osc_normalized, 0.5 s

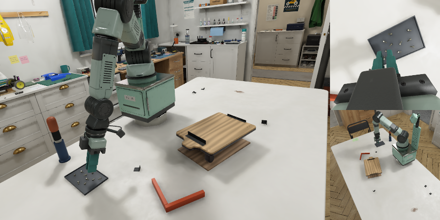R 142 -487 62, -10 -32 -94, -95 31 -1, 12. Camera 717 -763 517, -57 71 -41, 80 59 -8

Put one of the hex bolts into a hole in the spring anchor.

[0.065, 0.043, -0.161, -0.116, 0.051, -0.273, 0.74]
